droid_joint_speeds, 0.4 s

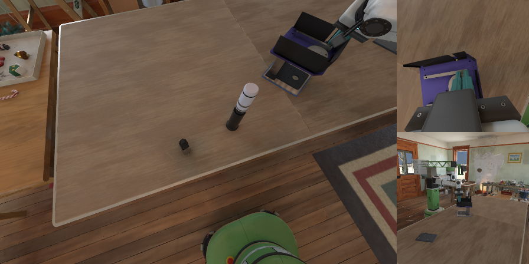R joints 92 89 -101 115 54 -73 93, 768 -410 174, 33 -38 -86, -86 -49 -11, 6. Torso joints 368. Base. Head -20 68. Camera 495 176 503, 34 -13 -93, -34 -94 0

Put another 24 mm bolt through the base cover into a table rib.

[0.00, -0.01, -0.01, -0.01, -0.01, 0.01, 0.00, 1.00, 0.000, 0.000, 0.000, 0.000, 0.00, 0.00]
